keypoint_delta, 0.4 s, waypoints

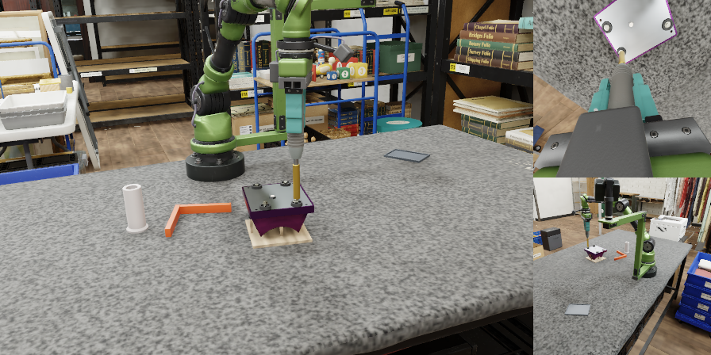R 46 220 905, -3 100 0, 19 0 98, 31. Camera 467, -1 34 94, 100 4 0

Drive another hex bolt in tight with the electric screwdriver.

R501502500506500531494500470
